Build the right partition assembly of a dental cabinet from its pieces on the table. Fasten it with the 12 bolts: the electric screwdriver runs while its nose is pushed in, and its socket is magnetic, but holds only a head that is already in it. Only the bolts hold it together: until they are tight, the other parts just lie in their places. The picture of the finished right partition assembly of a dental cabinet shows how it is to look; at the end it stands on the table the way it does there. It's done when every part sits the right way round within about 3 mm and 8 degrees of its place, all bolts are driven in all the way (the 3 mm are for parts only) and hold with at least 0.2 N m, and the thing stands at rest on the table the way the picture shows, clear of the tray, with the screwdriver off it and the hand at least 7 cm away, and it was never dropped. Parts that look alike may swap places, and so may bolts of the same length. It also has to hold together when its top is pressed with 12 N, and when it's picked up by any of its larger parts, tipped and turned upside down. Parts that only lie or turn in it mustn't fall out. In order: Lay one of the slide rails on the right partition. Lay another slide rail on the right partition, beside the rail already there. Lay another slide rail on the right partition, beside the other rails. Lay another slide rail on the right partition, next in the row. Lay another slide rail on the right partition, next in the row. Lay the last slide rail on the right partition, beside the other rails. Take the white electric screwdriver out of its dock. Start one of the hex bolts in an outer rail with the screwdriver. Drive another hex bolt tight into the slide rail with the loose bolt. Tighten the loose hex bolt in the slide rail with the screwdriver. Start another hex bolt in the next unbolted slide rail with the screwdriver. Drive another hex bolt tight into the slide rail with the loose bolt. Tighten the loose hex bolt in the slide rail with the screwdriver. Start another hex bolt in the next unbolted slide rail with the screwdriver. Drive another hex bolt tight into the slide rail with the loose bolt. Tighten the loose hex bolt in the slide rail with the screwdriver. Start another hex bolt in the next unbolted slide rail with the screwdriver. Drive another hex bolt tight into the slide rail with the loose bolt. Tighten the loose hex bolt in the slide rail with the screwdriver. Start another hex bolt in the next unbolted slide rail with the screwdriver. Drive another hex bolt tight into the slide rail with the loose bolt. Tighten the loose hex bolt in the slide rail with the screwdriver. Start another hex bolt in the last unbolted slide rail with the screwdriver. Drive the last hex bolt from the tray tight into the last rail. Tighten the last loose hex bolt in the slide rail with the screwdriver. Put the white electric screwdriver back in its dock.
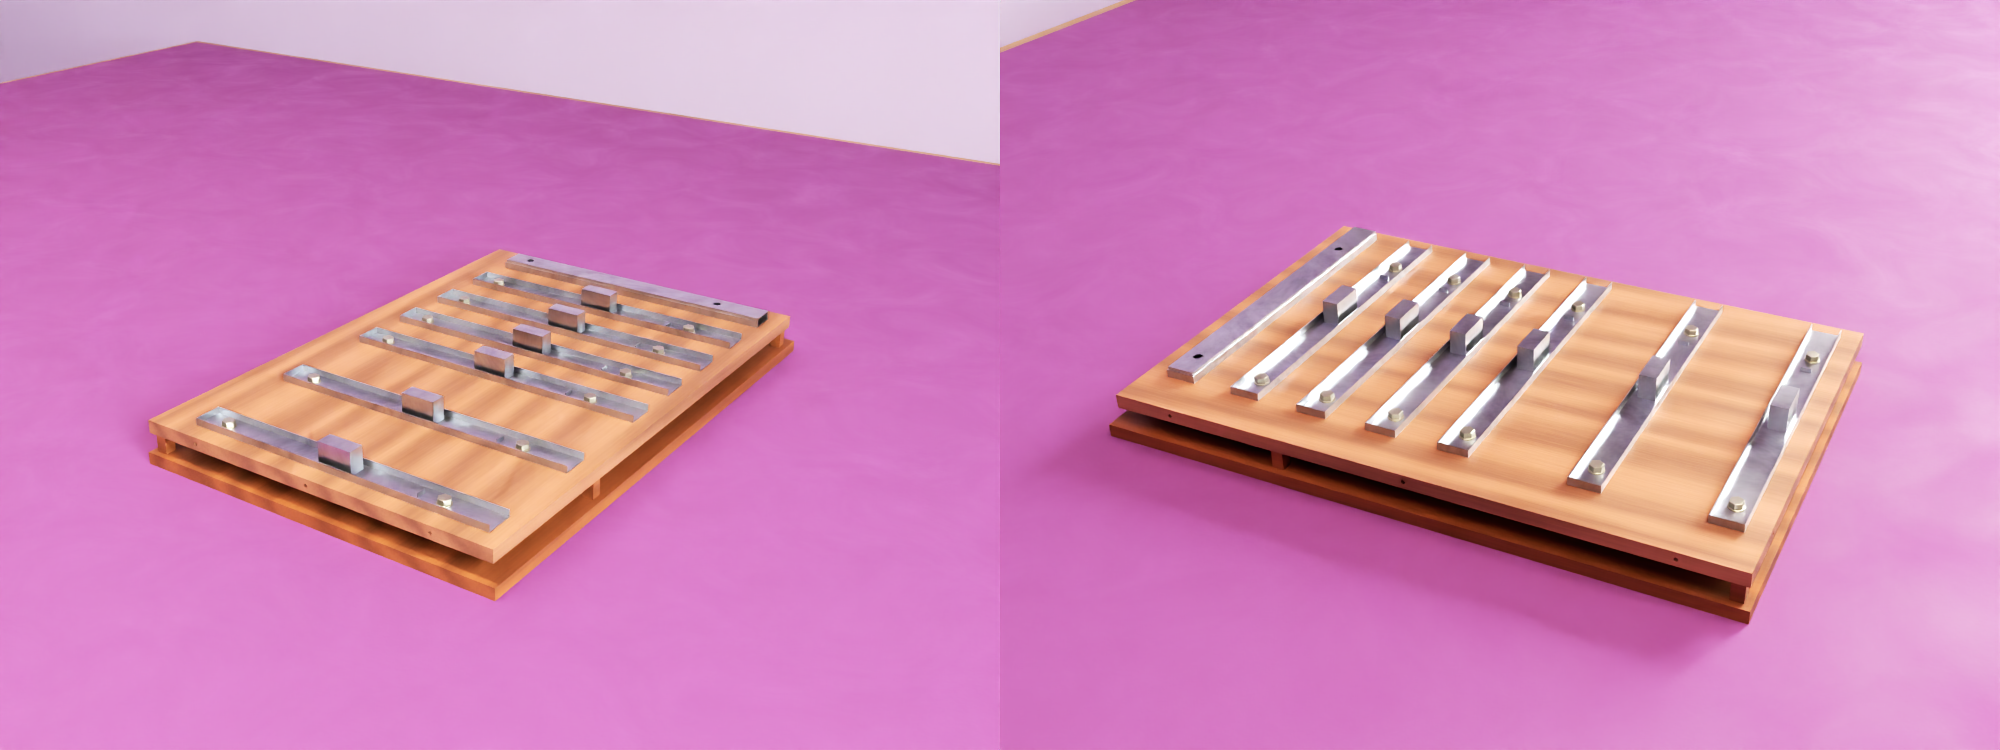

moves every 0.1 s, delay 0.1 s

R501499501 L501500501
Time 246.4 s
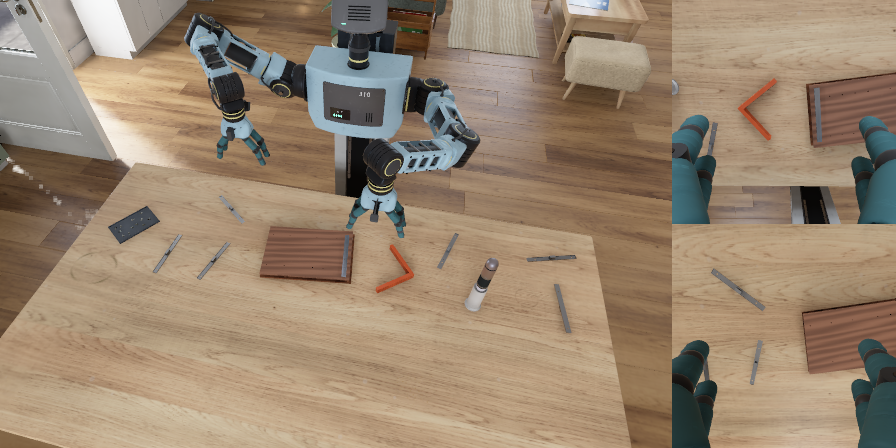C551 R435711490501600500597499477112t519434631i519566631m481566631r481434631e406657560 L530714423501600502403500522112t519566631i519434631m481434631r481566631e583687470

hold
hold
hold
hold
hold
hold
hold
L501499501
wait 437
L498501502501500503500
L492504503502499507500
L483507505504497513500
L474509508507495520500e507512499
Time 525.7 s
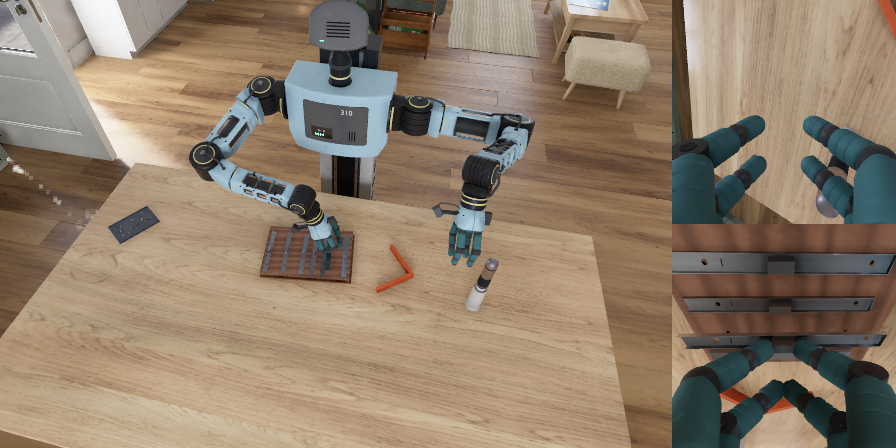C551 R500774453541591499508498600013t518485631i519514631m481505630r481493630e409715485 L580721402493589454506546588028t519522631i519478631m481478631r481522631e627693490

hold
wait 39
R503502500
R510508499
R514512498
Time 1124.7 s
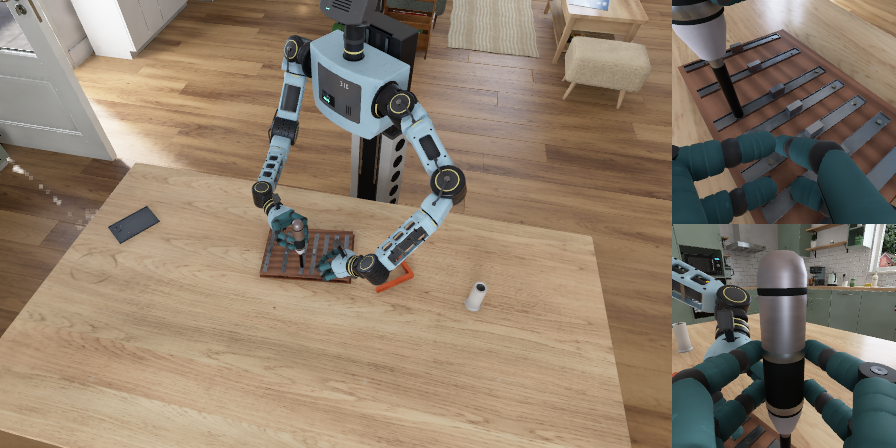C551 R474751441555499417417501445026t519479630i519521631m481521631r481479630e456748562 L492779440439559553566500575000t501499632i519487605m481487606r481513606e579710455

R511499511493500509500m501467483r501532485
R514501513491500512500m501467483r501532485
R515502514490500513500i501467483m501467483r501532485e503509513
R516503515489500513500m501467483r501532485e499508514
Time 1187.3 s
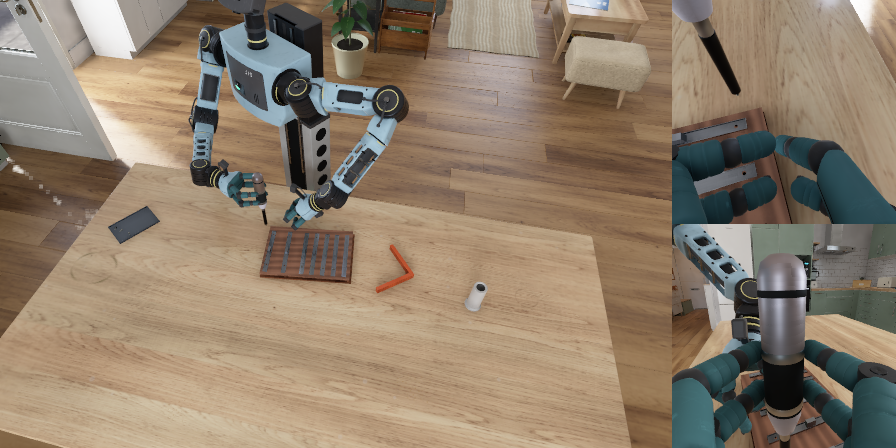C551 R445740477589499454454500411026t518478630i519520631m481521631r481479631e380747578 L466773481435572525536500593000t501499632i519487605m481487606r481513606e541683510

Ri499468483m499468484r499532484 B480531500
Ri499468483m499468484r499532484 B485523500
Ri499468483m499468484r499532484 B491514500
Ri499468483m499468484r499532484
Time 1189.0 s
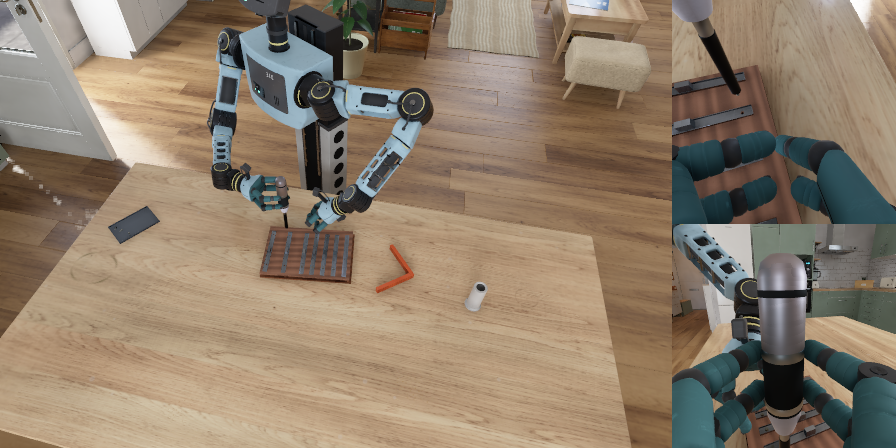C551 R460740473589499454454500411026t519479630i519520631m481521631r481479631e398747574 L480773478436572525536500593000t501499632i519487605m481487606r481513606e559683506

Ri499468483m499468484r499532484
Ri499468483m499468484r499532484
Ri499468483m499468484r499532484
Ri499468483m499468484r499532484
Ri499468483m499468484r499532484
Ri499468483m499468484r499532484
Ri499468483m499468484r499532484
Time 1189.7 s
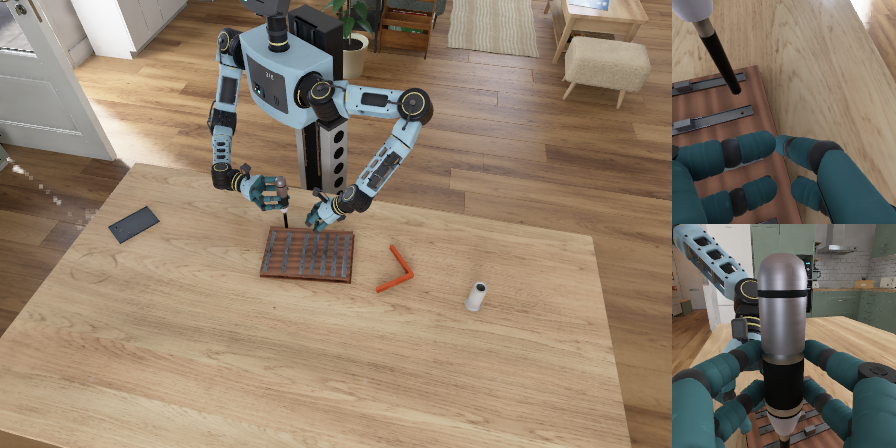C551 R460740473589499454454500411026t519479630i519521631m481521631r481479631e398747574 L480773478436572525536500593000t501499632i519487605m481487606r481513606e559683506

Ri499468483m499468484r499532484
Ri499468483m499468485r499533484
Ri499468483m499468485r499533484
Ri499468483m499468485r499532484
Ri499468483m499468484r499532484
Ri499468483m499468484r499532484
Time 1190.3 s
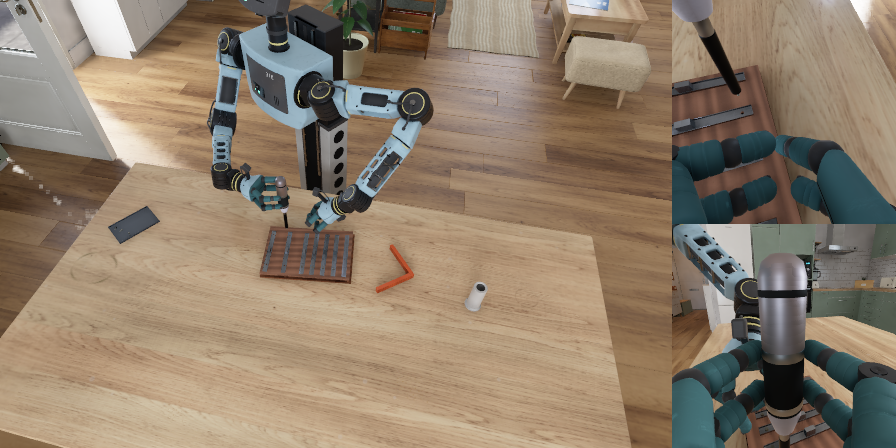C551 R460740473589499454454500411026t519479630i519521631m481521631r481479631e398747574 L480773478436572525536500593000t501499632i519487605m481487606r481513606e559683506

Ri499468483m499468485r499533484
Ri499468483m499468485r499533484
Ri499468483m499468485r499532484
Ri499468483r499532484
Ri499468483r499532484
Ri499468483r499533484
Ri499468483r499533484
Ri499468483
Ri499468483
Ri499468483
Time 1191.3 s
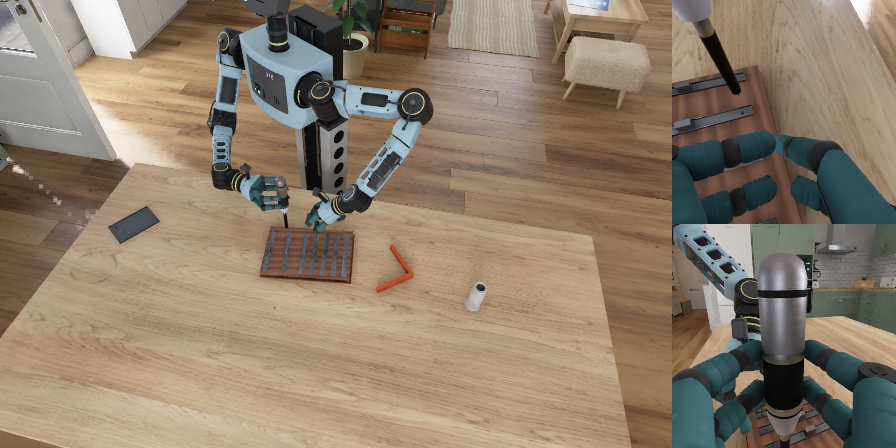C551 R460740473589499454454500411026t519479630i519521631m481521631r481479631e398747574 L480773478436572525536500593000t501499632i519487605m481487606r481513606e559683506

Ri499468483
Ri499468483
hold
hold
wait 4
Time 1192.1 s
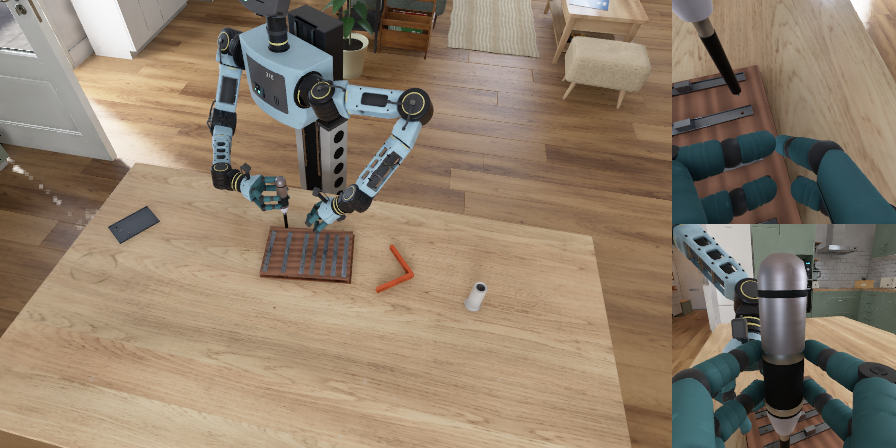C551 R460740473589499454454500411026t519479630i519521631m481521631r481479631e398747574 L480773478436572525536500593000t501499632i519487605m481487606r481513606e559683506

hold
hold
hold
hold
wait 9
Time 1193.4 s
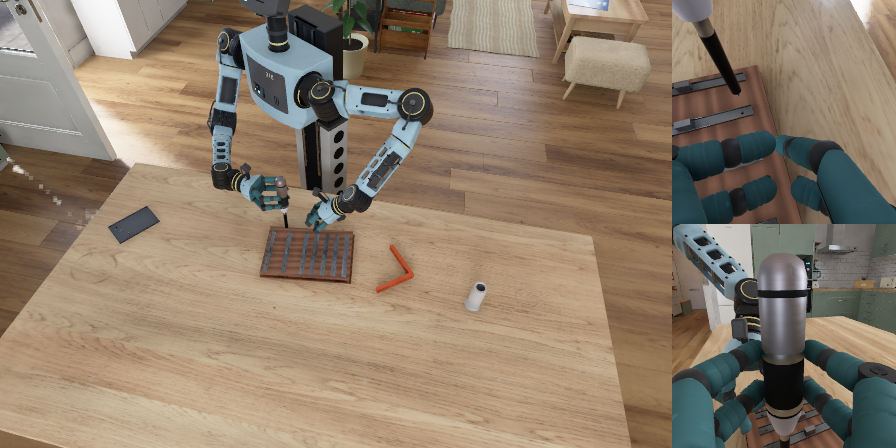C551 R460740473589499454454500411026t519479630i519521631m481521631r481479631e398747574 L480773478436572525536500593000t501499632i519487605m481487606r481513606e559683506

hold
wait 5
Re495497498
Re487493497
Re480489495
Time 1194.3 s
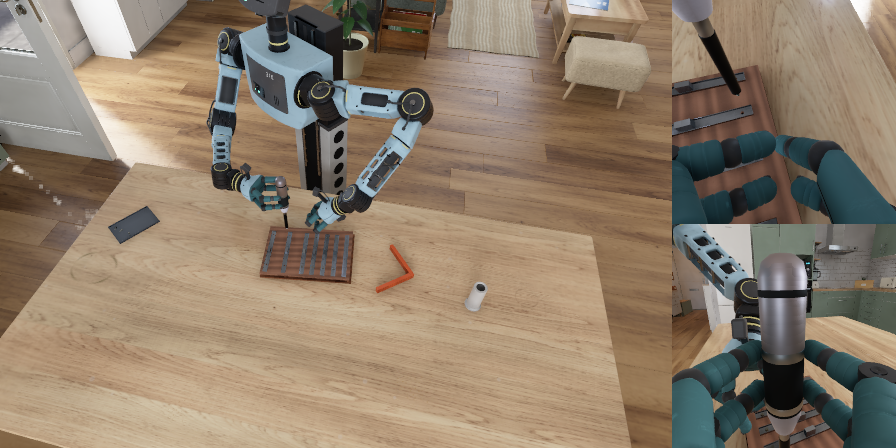C551 R460740473589499454454500411026t519479630i519521631m481521631r481479631e398747574 L480773478436572525536500593000t501499632i519487605m481487606r481513606e559683506

R500500501e479488494 L500500501
R503504499 L501502501
R506509498 L502505500
R506511498 L503507499
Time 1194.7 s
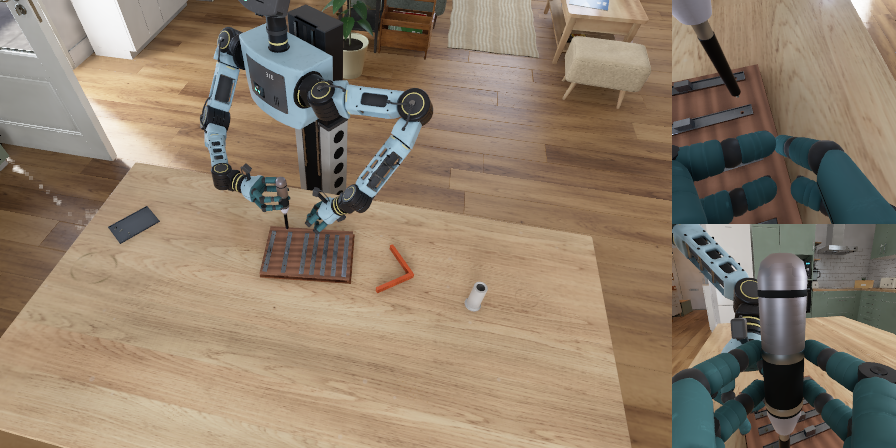C551 R460741473589499454454500411026t519479630i519521631m481521631r481479631e392744572 L480773478436572525536500593000t501499632i519487605m481487606r481513606e559684506

R504510500 L504509499
R502507501 L504510499
R500505501 L503510499
R500503501 L502508499
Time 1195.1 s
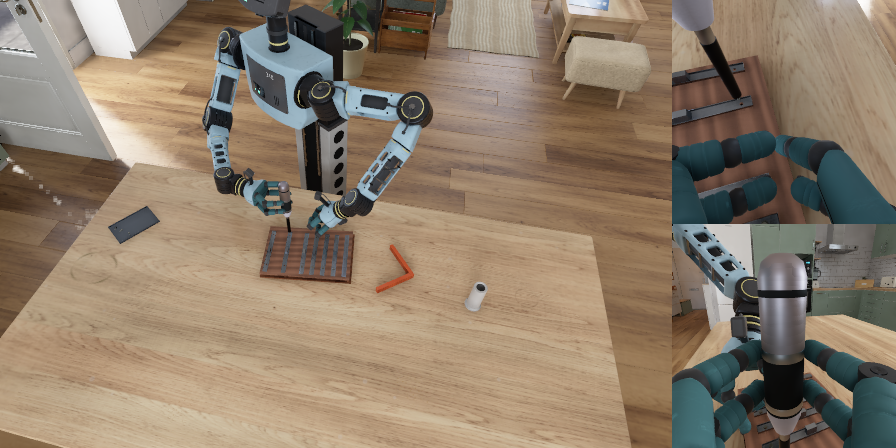C551 R462745472589499454454500411026t519479630i519521631m481521631r481479631e394744571 L482777477435572525536500593000t501499632i519487605m481487606r481513606e558685504

R500502501 L502506499
L502504500
hold
hold
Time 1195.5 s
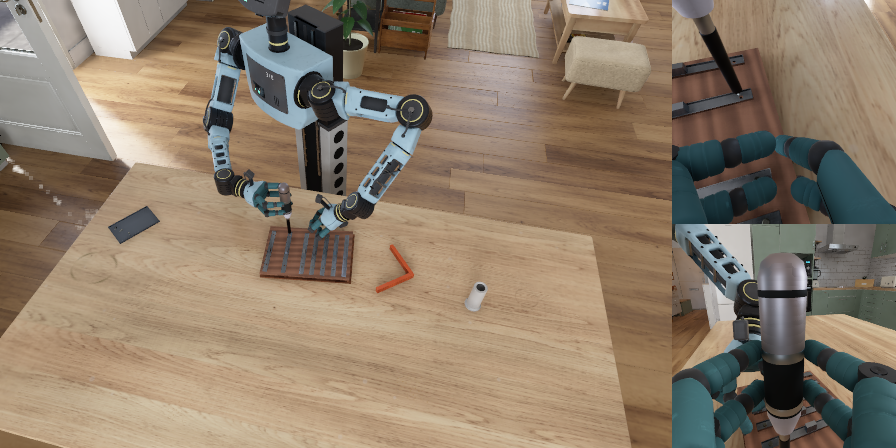C551 R462746472589499454454500411026t519479630i519521631m481521631r481479631e395744571 L482779476435572525536500593000t501499632i519487605m481487606r481513606e558686503

Rt500520492 L500499501
hold
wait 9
R500499502
R500501502
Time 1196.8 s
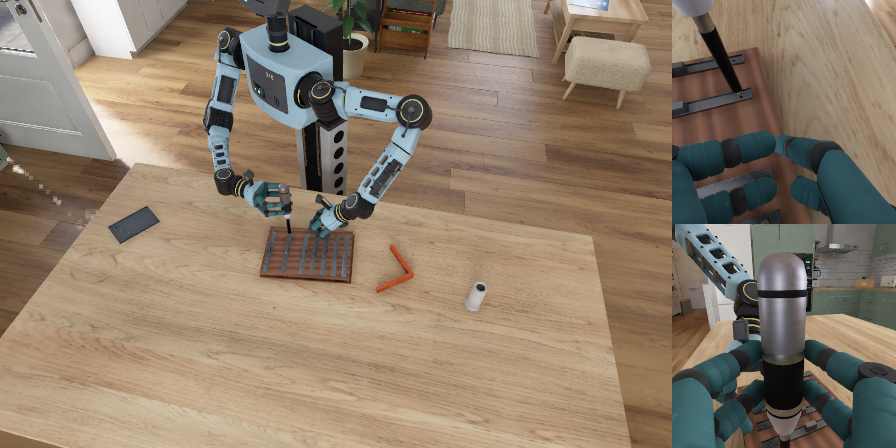C551 R462746472589499454454500411026t519479630i519521631m481521631r481479631e395744571 L482779476436572525536500593000t501499632i519487605m481487606r481513606e558686503

R500502502
R500502502
R500501502
R500501502
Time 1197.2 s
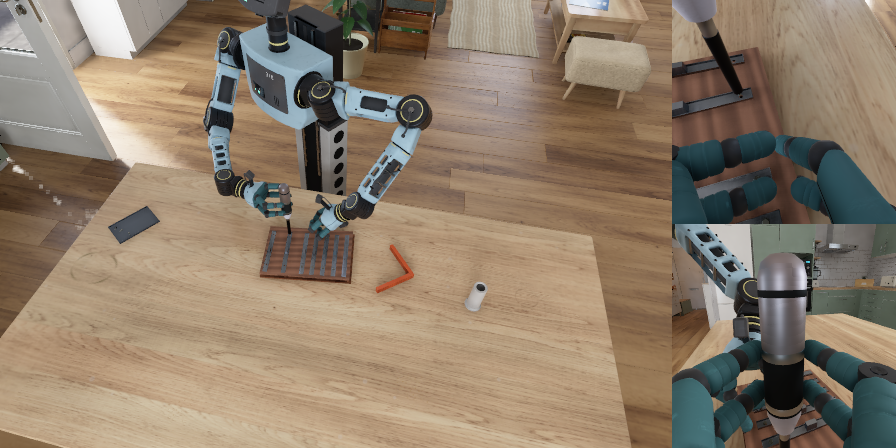C551 R462747472589499454454500411026t519479630i519521631m481521631r481479631e395744571 L482779476436572525536500593000t501499632i519487605m481487606r481513606e558686503

hold
R500501502
hold
R500501501
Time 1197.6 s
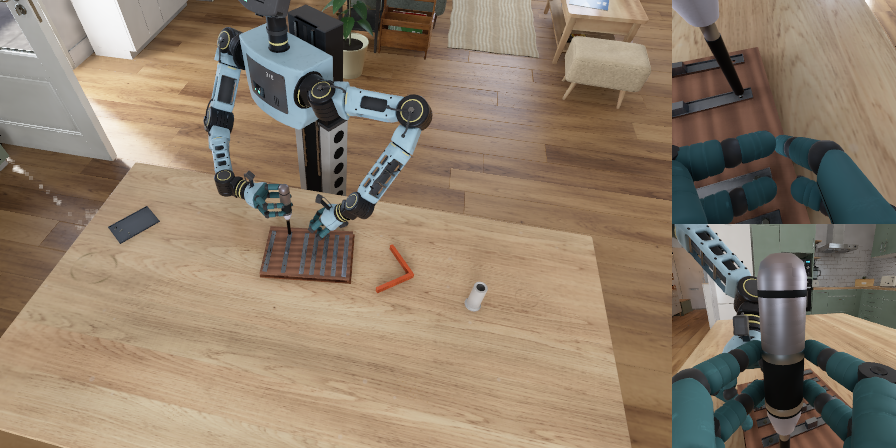C551 R462748472589499454454500411026t519479630i519521631m481521631r481479631e395745572 L482779476436572525536500593000t501499632i519487605m481487606r481513606e558686503

hold
R500500501
R500500502
hold
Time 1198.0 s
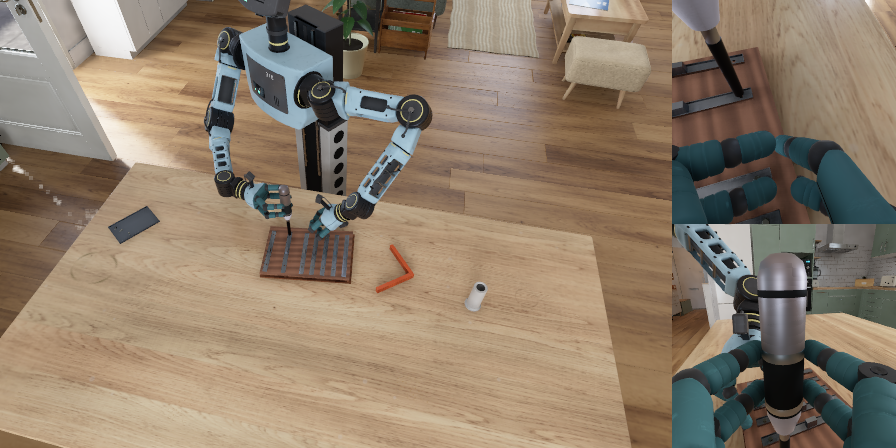C551 R462748472589499454454500411026t519479630i519521631m481521631r481479631e396745571 L482779476436572525536500593000t501499632i519487605m481487606r481513606e558686503

hold
Rm501468485
Rm501468485
Rm501468485
Rm501468485
Rm501468485
Rm501468485r501533483
Rm501468485r501533483
Rm501468485r501533483
R501499501m501468485
Ri501467482m501468485r501533483
Ri501467482m501468485r501533483
Ri501467482m501468485r501533483
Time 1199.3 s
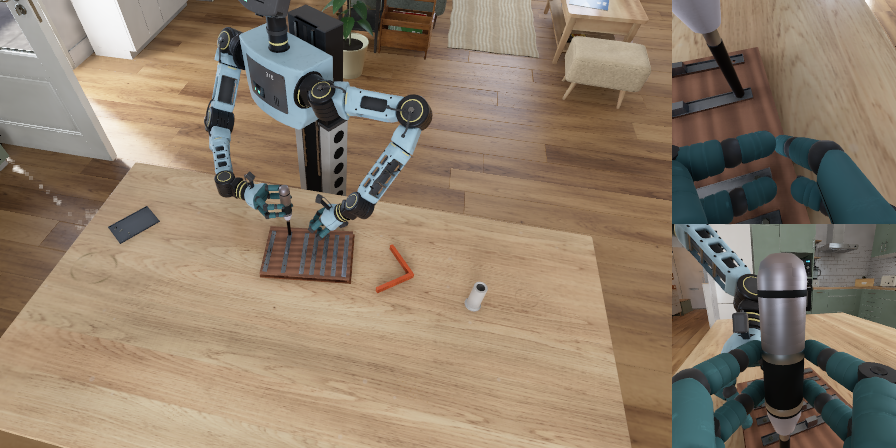C551 R462748472589499454454500411026t519479630i519521631m481521631r481479631e396745571 L482779476436572525536500593000t501499632i519487605m481487606r481513606e558686503

Ri501467483m501468485r501533484
R500500502i501468483m501468485r501533484
Ri501467482m501468485r501533483
Ri501467482m501468485r501533483
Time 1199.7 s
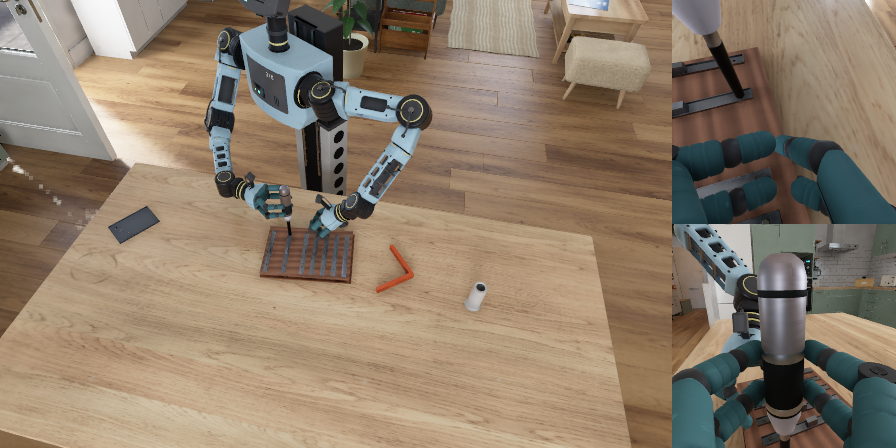C551 R462749472589499454454500411026t519479630i519521631m481521631r481479631e396745571 L482779476436572525536500593000t501499632i519487605m481487606r481513606e558686503

R500500501i501467482m501468485r501533483
Ri501467482m501468485r501533483
Ri501467482m501468485r501533483
Ri501467482m501468485r501533483
Ri501467482m501468485r501533483
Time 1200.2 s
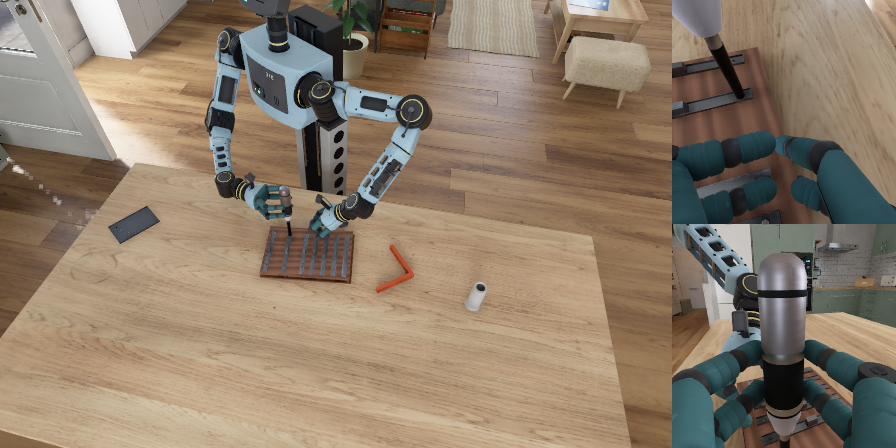C551 R462749472589499454454500411026t519479630i519520631m481521631r481479631e396745571 L482779476436572525536500593000t501499632i519487605m481487606r481513606e558686503

Ri501467482m501468485r501533483
Ri501467482m501468485r501533483
Ri501467482m501468485r501533483
Ri501467482m501468485r501533483
Ri501467482m501468485r501533483
Ri501467482m501468485r501533483
R500500502i501467482m501468485r501533483
R500501502i501467482m501468485r501533483
Ri501467482m501468485r501533483
R500502501i501467482m501468485r501533483
R500503501i501467482m501468485r501533483
R500503501i501467482m501468485r501533483
Ri501467482m501468485r501533483
Rt499521492i501467482m501468485r501533483
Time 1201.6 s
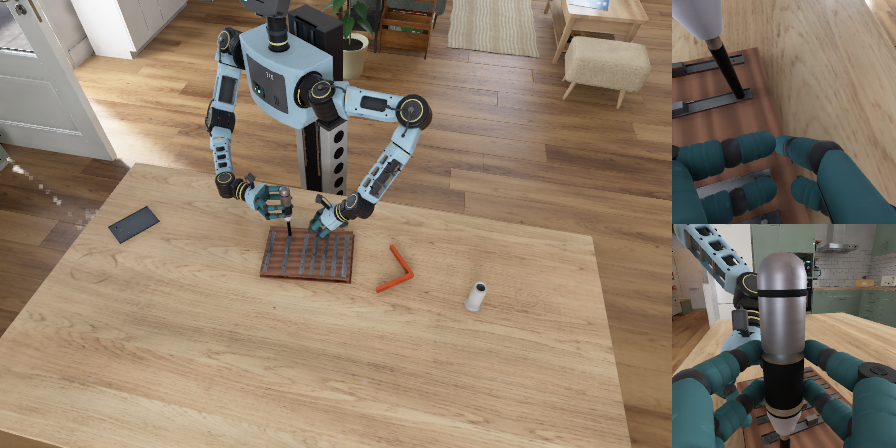C551 R462750472589499455455500411026t519479630i519520631m481521631r481479631e397745571 L482779476436572525536500593000t501499632i519487605m481487606r481513606e558686503

Ri501467482m501468485r501533483
Ri501467482m501468485r501533483
Ri501467482m501468485r501533483
Ri501467482m501468485r501533483
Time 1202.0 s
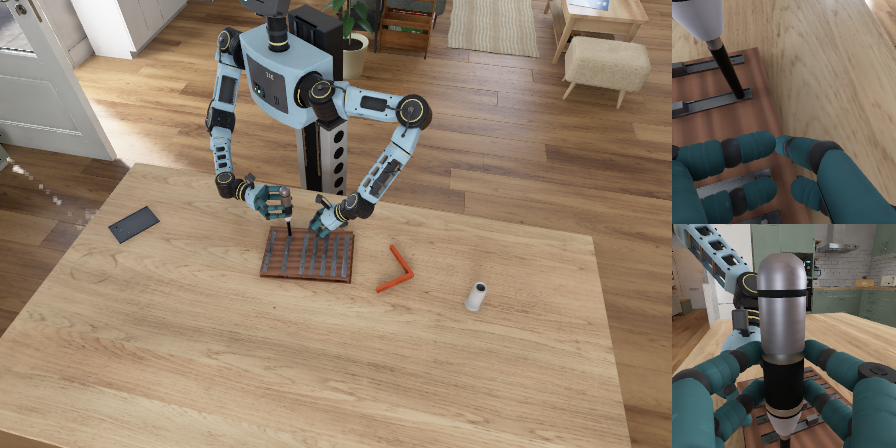C551 R462750472589499455455500411026t518479630i519520631m481521631r481479631e397745571 L482779476436572525536500593000t501499632i519487605m481487606r481513606e558686503

Ri501467482m501468485r501533483
Ri501467482m501468485r501533483
Ri501467482m501468485r501533483
Ri501467482m501468485r501533483
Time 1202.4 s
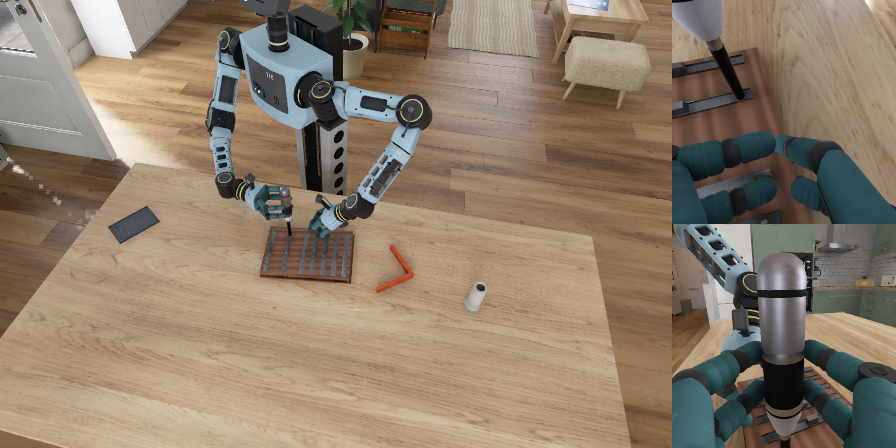C551 R462750472589499455455500411026t518479630i519520631m481521631r481479631e397745571 L482779476436572525536500593000t501499632i519487605m481487606r481513606e558686503

Ri501467482m501468485r501533483
Ri501467482m501468485r501533483
Ri501467482m501468485r501533483
Ri501467482m501468485r501533483
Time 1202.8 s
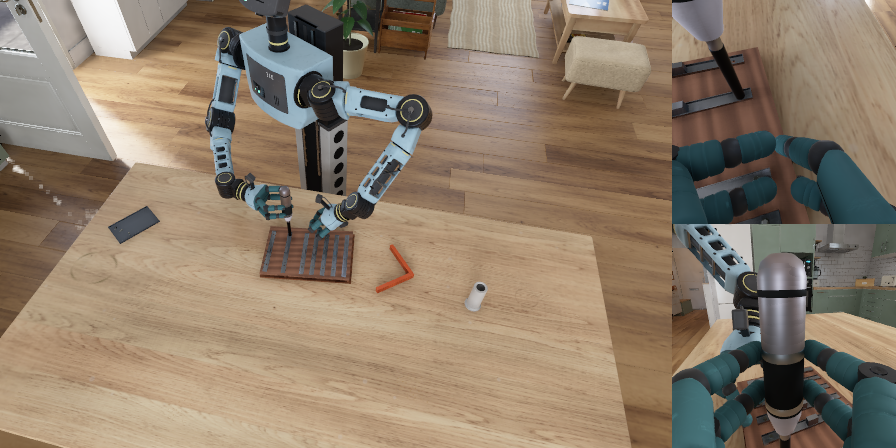C551 R462750472589499455455500411026t518479630i519520631m481521631r481479631e397745571 L482779476436572525536500593000t501499632i519487605m481487606r481513606e558686503

Ri501467482m501468485r501533483
Ri501467482m501468485r501533483
R499499501i501467482m501468485r501533483
R499498501i501467482m501468485r501533483
R500498501i501467482m501468485r501533483
Ri501467482m501468485r501533483
Ri501467482m501468485r501533483
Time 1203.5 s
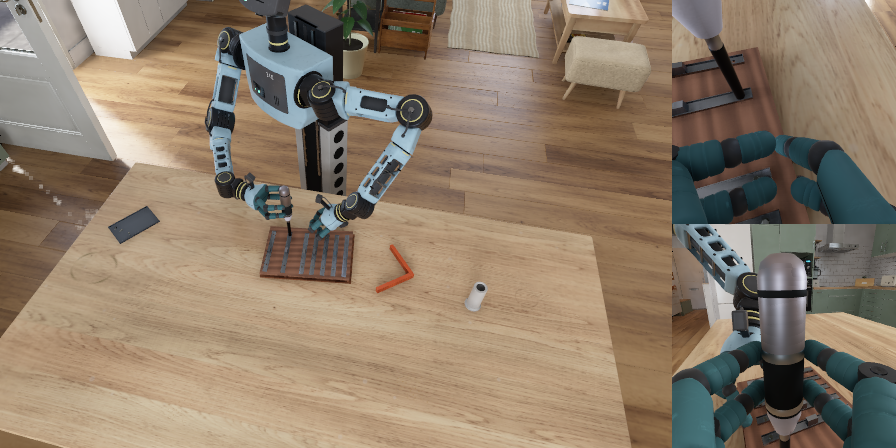C551 R462749472589499454454500411026t518479630i519521631m481521631r481479631e396745571 L482779476436572525536500593000t501499632i519487605m481487606r481513606e558686503

Ri501467482m501468485r501533483
Ri501467482m501468485r501533483
Ri501467482m501468485r501533483
Ri501467482m501468485r501533483
Ri501467482m501468485r501533483
Ri501467482m501468485r501533483
Ri501467482
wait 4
R500499503499500501500
R502499506496500502500
R505499510493500504500t501520492
R508499514489500506500e495505509
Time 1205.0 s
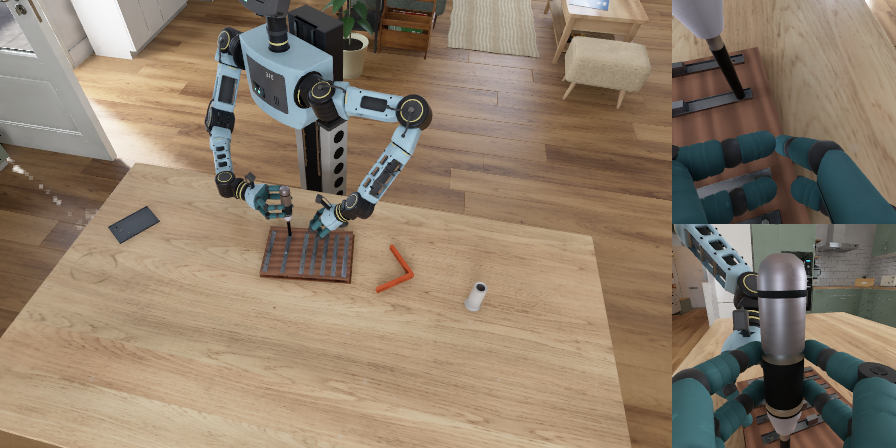C551 R462749472589499454454499411026t518479630i519520631m481521631r481479631e396745572 L482779476436572525536500593000t501499632i519487605m481487606r481513606e558686503

R509500517487500508500
R510501519486500508500
R510502519486500508500
R511503519486499508500
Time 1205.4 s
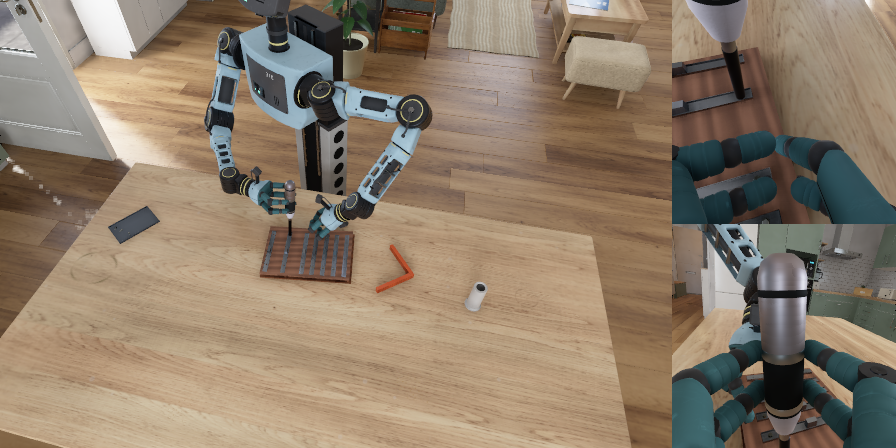C551 R465750477589500454455484412026t519479630i519521631m481521631r481479631e394747576 L482779476436572525536500593000t501499632i519487605m481487606r481513606e558686503

R510503518486499509500
R510504517486499508500
R509502516488500507500
R507496513492500505500
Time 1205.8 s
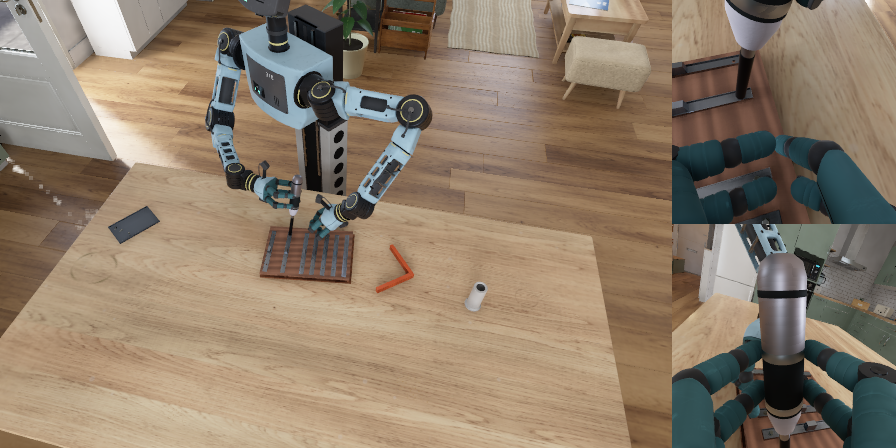C551 R469751483589502454458466416026t519479630i519521631m481521631r481479631e394750580 L482779476436572525536500593000t501499632i519487605m481487606r481513606e558686503

R505489510
R503483507
R502482506
hold
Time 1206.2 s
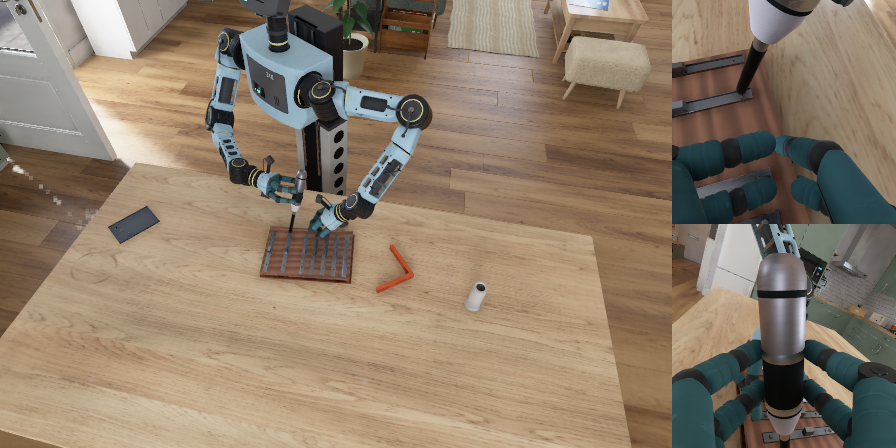C551 R471749486589503454459458419026t519479630i519520631m481521631r481479631e392750582 L482779476436572525536500593000t501499632i519487605m481487606r481513606e558686503

hold
R500497502
hold
hold
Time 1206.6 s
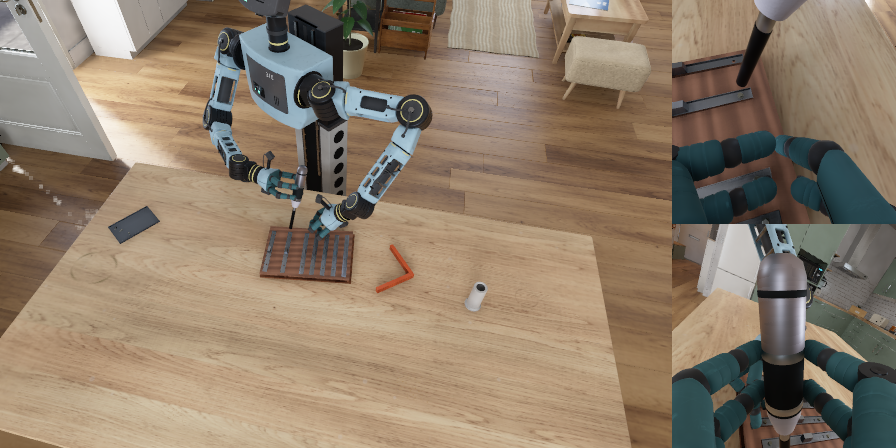C551 R471746487589503454459458419026t519479630i519520631m481521631r481479631e391750582 L482779476436572525536500593000t501499632i519487605m481487606r481513606e558686503

Rr501533483
Ri501467482m501469485r501533483
Ri501467482m501469485r501533483
Ri501467482m501469485r501533483
Ri501467482m501469485r501533483
Ri501467482m501469485r501533483
Ri501467482m501469485r501533483
Ri501467482m501469485r501533483
Ri501467482m501469485r501533483
Ri501467482m501469485r501533483
Ri501467482m501469485r501533483
Ri501467482m501469485r501533483
Ri501467482m501469485r501533483
Ri501467482m501469485r501533483
Ri501467482m501469485r501533483
Ri501467482m501469485r501533483
Ri501467482m501469485r501533483
Ri501467482m501469485r501533483
Ri501467482m501469485r501533483
Ri501467482m501469485r501533483
Ri501467482m501469485r501533483
Ri501467482m501469485r501533483
Ri501467482m501469485r501533483
Ri501467482m501469485r501533483
Ri501467482m501469485r501533483
Ri501467482m501469485r501533483
Ri501467482m501469485r501533483
Ri501467482m501469485r501533483
Ri501467482m501469485r501533483
Ri501467482m501469485r501533483
Ri501467482m501469485r501533483
Ri501467482m501469485r501533483
Ri501467482m501469485r501533483
Ri501467482m501469485r501533483
Ri501467482m501469485r501533483
Ri501467482m501469485r501533483
Ri501467482m501469485r501533483
Ri501467482m501469485r501533483
Ri501467482m501469485r501533483
Ri501467482m501469485r501533483
Ri501467482m501469485r501533483
Ri501467482m501469485r501533483
Rt499520492i501467482m501469485r501533483
Ri501467482m501469485r501533483
Ri501467482m501469485r501533483
Ri501467482m501469485r501533483
Ri501468482m501469485r501533483
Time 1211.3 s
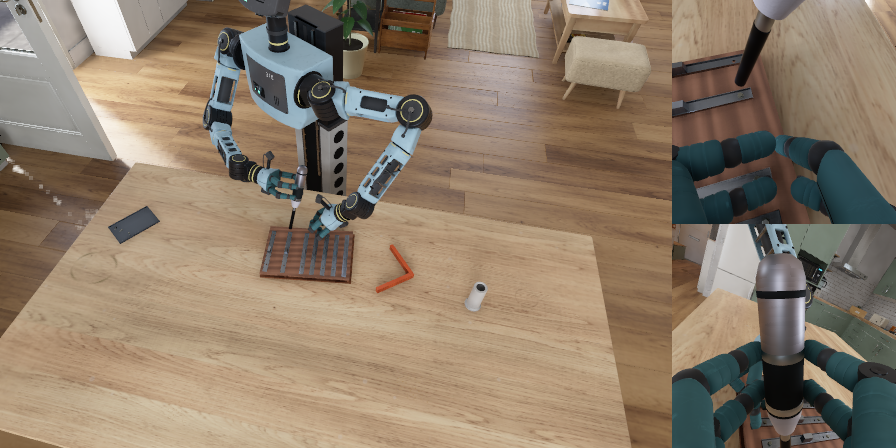C551 R471746487589503454459458419026t518478630i519520630m481521631r481479631e391750582 L482779476436572525536500593000t501499632i519487605m481487606r481513606e558686503

Ri501468482m501469485r501533483
Ri501468482m501469485r501533483
Ri501468482m501469485r501533483
Ri501468482m501469485r501533483
Rt501521492i501468482m501469485r501533483
Ri501468482m501469485r501533483
Rm501469485r501533483
Rm501469485r501533483
Rm501469485r501533483
Ri501468483m501469485r501533483
Ri501468483m501469485r501533483
Ri501468483m501469485r501533483
Rm501469485r501533483
Ri501468483m501469485r501533483
Ri501468483m501469485r501533483
Ri501468483m501469485r501533483
Ri501468483m501469485r501533483
Ri501468483m501469485r501533483
Ri501468483m501469485r501533483
Ri501468483m501469485r501533483
Ri501468483m501469485r501533483
Ri501468483m501469485r501533483
Ri501468483m501469485r501533483
Ri501468483m501469485r501533483
Ri501468483m501469485r501533483
Ri501468483m501469485r501533483
R500498502i501468483m501469485r501533483 L500498502
R500496505499500500500i501468483m501469485r501533483 L500494501
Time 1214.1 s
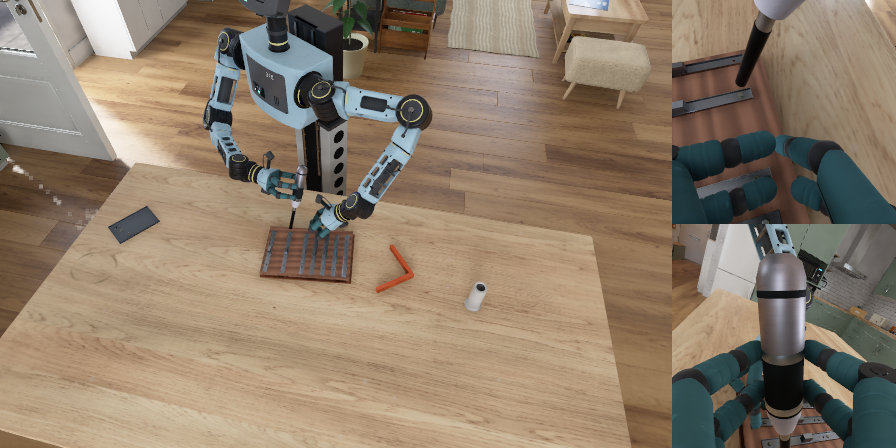C551 R471746487589503454459458419026t518478630i519520630m481521631r481479631e391750582 L482779476436572525536500593000t501499632i519487605m481487606r481513606e558686503

R500494510499500501500i501468483m501469485r501533483 L498490501499502499500
R501496520498501502500i501468483m501469485r501533483 L493489500498506498500
R500498530496501504500i501468483m501469485r501533483e481501518 L485490497496512495500
R496502539495501506500i501468483m501469485r501533483 L470494493493521492500
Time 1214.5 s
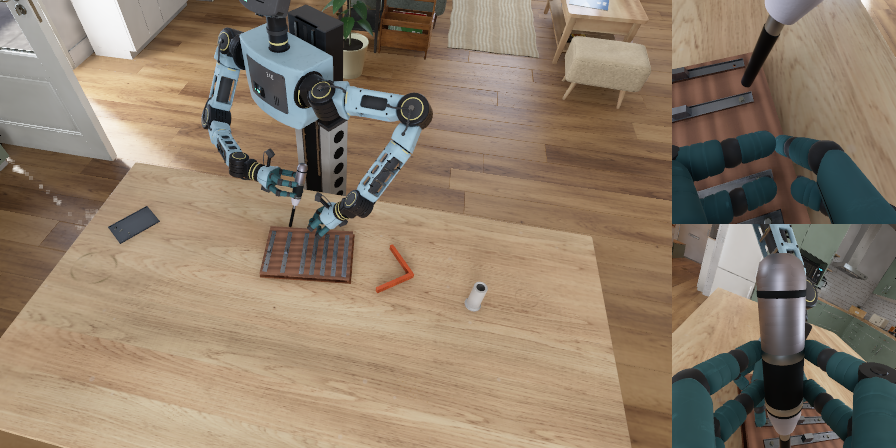C551 R471745490589503454460457419026t518478630i519520630m481521631r481479631e389750583 L482777476437573526539500592000t501499632i519487605m481487606r481513606e558685503

R490504545493501508500i501468483m501469485r501533483 L455497490491529490500
R482508545492502509500i501468483m501469485r501533483 L442499487489533489500
R473510541492502510500i501468483m501469485r501533483 L434500485489533488500
R464512530491502511500i501468483m501469485r501533483 L431501486489532488500
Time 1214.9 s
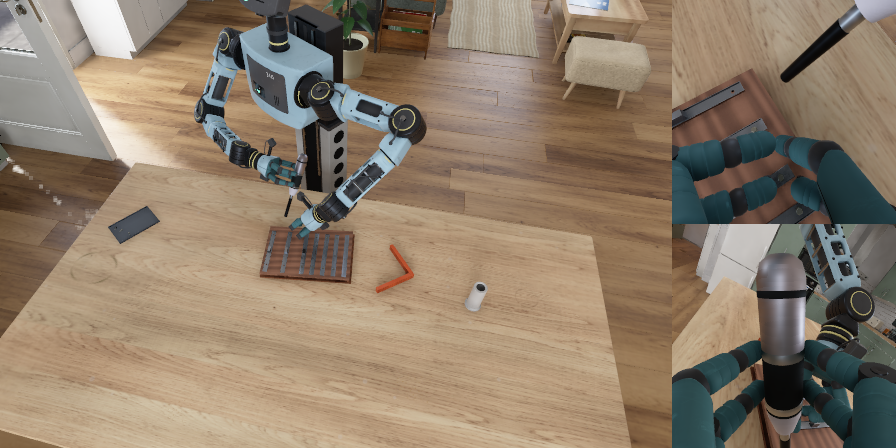C551 R468747503587507451462448424026t519478630i519520630m481521631r481479631e380750594 L469776473454581536564502577000t501499632i519487605m481487606r481513606e550689489

R457513518491502512500i501468483m501469485r501533483 L430501486489530489500
R454514504491502512500i501468483m501469485r501533483 L430502486489529490500
R454516493491502511500i501468483m501469485r501533483 L431502485489529490500e415525461
R456515483491502510500i501468483m501469485r501533483e493494501 L431502486489529490500
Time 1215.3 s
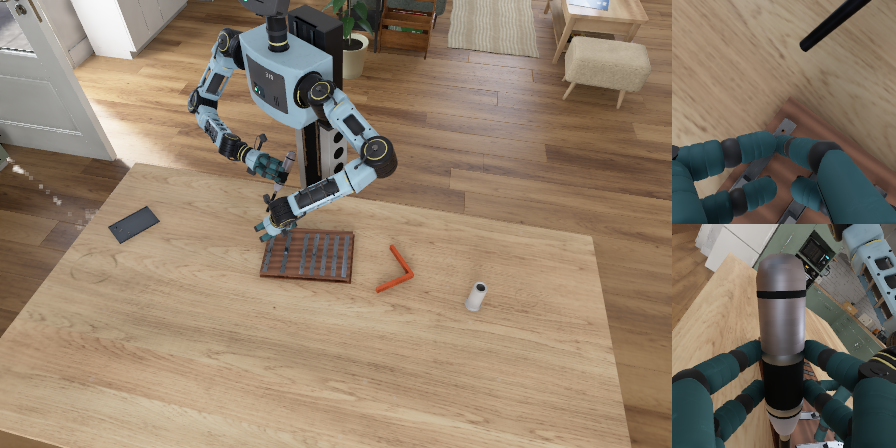C551 R455751510584514448467436430026t519478630i519520630m481521631r481479631e372748605 L447777469479590538587500549000t501499632i519487605m481487606r481513606e529701470

R458515475492502510500i501468483m501469485r501533483 L431502486488530489500
R462513469493502509500i501468483m501469485r501533483 L431503487488531489500
R467513465494502509500i501468483m501469485r501533483 L433503488488532489500
R472511463494502508500i501468483m501469485r501533483 L438504489488532489500
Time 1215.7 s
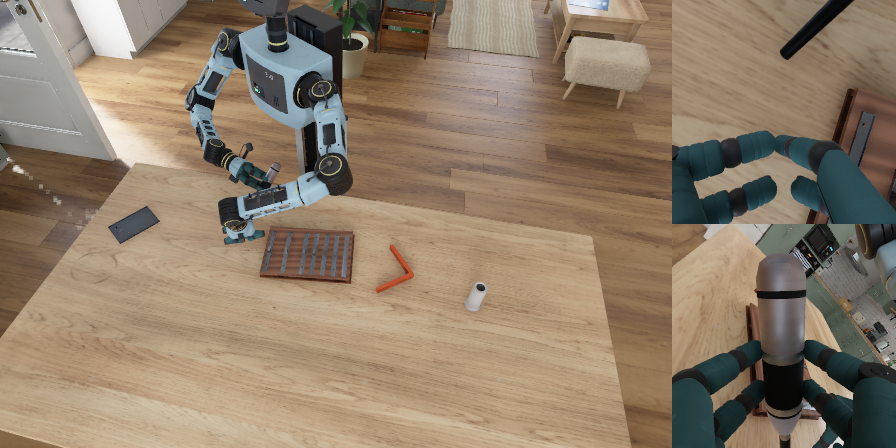C551 R441757503581518445474427437026t519478630i519520630m481521631r481479631e371747605 L425779464502595531598492517000t501499632i519487605m481487606r481513606e497706462

R477511463495502507500i501468483m501469485r501533483 L445505491488532489500
R483508468496502506500i501468483m501469485r501533483 L457504494489529490500
R488506475497502504500i501468483m501469485r501533483 L469503496491524492500
R494503486498501503500i501468483m501469485r501533483 L483501498494515495500
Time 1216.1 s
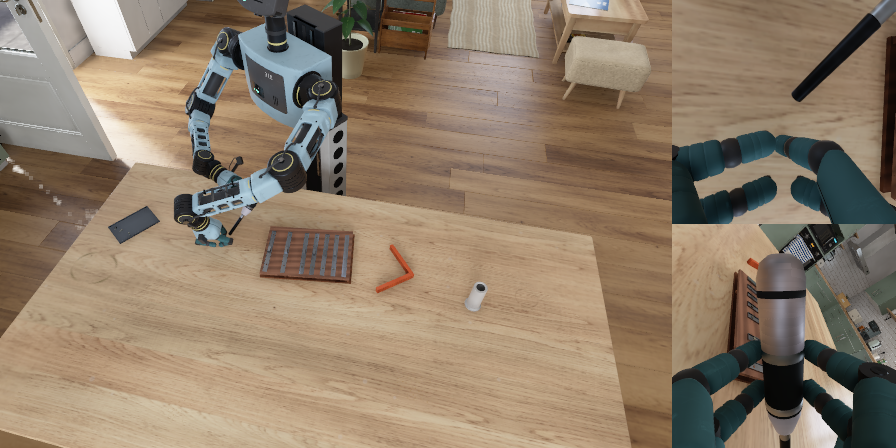C551 R433761490579521442479421442026t519478630i519520630m481521631r481479631e374747596 L406781460523596516596480483000t501499632i519487605m481487606r481513606e467708468

Ri501468483m501469485r501533483 L493500499496508498500
Ri501468483m501469485r501533483
Ri501468483m501469485r501533483
Ri501468483m501469485r501533483
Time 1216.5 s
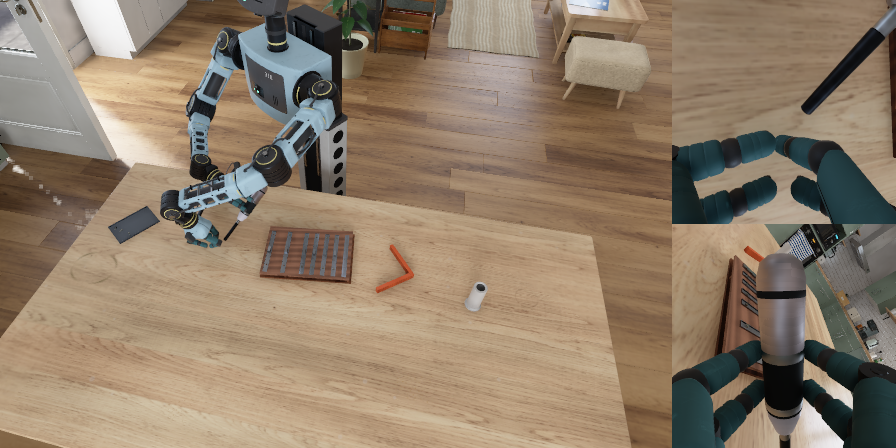C551 R431762486578522441480420444026t519478630i519520630m481521631r481479631e375746593 L402781460529595507592474472000t501499632i519487605m481487606r481513606e458708473

Ri501468483m501469485r501533483
Ri501468483m501469485r501533483
Ri501468483m501469485r501533483 B502498500
Ri501468483m501469485r501533483 B506491500
Ri501468483m501469485r501533483 B511482500
